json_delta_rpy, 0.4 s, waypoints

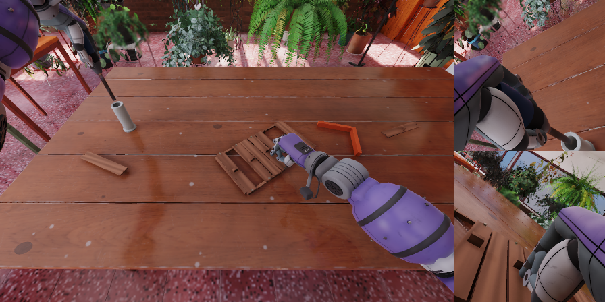R 553 -152 27, 47 27 -84, 73 42 54, 0, tips 21 44 80, 17 47 124, 6 44 75, -10 40 66. L 700 382 256, -5 0 -100, -97 -26 4, 26, tips 18 -27 124, 22 -69 125, 4 -68 124, -12 -65 121. Base. Head 0 50. Camera 183 0 478, 64 0 -77, 0 -100 0

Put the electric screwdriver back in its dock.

{"right": {"position": {"x": -0.4, "y": 0.2, "z": 0.0}, "thumb": {"thumb_x": 0.1, "thumb_y": 0.4, "thumb_z": 0.6}, "index": {"index_x": -0.5, "index_y": 1.0, "index_z": 0.7}, "middle": {"middle_x": 0.0, "middle_y": 0.0, "middle_z": 0.1}, "ring": {"ring_x": 0.0, "ring_y": -0.1, "ring_z": -0.4}}, "left": {"position": {"x": 0.0, "y": 1.2, "z": -8.5}, "rotation": {"roll": 0.0, "pitch": -0.1, "yaw": 0.0}, "grip": 0.12, "thumb": {"thumb_x": 2.2, "thumb_y": -29.7, "thumb_z": -11.1}, "index": {"index_x": -1.7, "index_y": 17.0, "index_z": -4.9}, "middle": {"middle_x": 0.6, "middle_y": 6.3, "middle_z": -2.1}}}
